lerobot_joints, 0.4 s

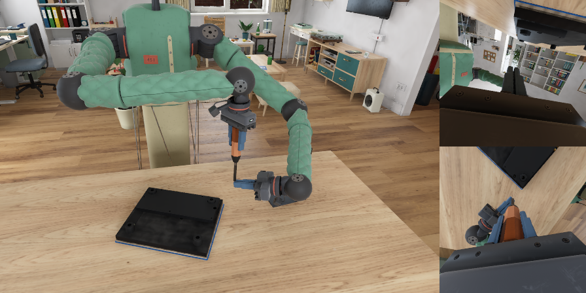R joints 86 5 -83 84 -95 96 -42, 761 228 295, 0 -1 -100, -87 -50 0, 31. L joints 49 44 -57 77 140 -94 84, 766 238 136, -49 -85 -19, 87 -50 0, 1. Torso joints 705. Base. Camera 1530 20 758, -84 17 -51, 19 98 1
{"right_j1.pos": 86.1, "right_j2.pos": 5.1, "right_j3.pos": -83.0, "right_j4.pos": 83.9, "right_j5.pos": -95.0, "right_j6.pos": 96.2, "right_j7.pos": -41.8, "right_grip.pos": 29, "left_j1.pos": 49.1, "left_j2.pos": 43.6, "left_j3.pos": -56.6, "left_j4.pos": 76.5, "left_j5.pos": 140.5, "left_j6.pos": -93.7, "left_j7.pos": 84.3, "left_grip.pos": 1, "t1.pos": 704.6, "forward.pos": 0.0, "left.pos": 0.0, "turn_left.pos": 0.0}

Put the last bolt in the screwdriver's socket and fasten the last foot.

{"right_j1.pos": 86.5, "right_j2.pos": 5.2, "right_j3.pos": -83.4, "right_j4.pos": 84.0, "right_j5.pos": -94.5, "right_j6.pos": 95.7, "right_j7.pos": -58.4, "right_grip.pos": 0, "left_j1.pos": 49.1, "left_j2.pos": 43.6, "left_j3.pos": -56.6, "left_j4.pos": 76.6, "left_j5.pos": 140.4, "left_j6.pos": -93.7, "left_j7.pos": 84.3, "left_grip.pos": 0, "t1.pos": 704.7, "forward.pos": 0.0, "left.pos": 0.1, "turn_left.pos": 0.0}
